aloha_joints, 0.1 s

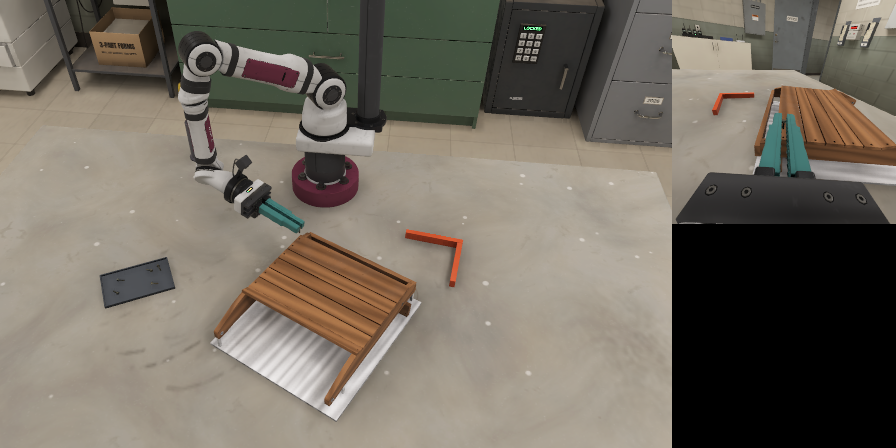R joints 55 56 125 32 97 -30, 273 -21 116, 43 89 -16, 90 -44 0, 6. Camera 1176 185 997, -72 -10 -69, -13 99 0
[0.956, 0.971, 2.185, 0.561, 1.688, -0.529, 0.08]

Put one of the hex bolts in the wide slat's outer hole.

[0.956, 0.990, 2.177, 0.575, 1.668, -0.525, 0.00]
